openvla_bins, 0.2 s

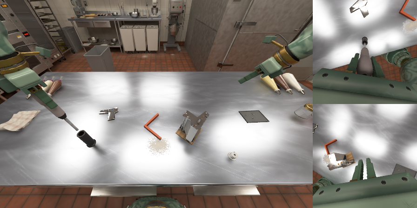R 392 -109 470, -32 36 87, 79 -40 46, 10. L -363 -6 351, 0 70 72, 85 37 -36, 34. Base. Head 0 46. Camera 574, 0 -69 -72

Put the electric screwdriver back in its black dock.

128 128 128 128 128 128 24 128 130 131 128 128 128 56 128 128 128 128 128
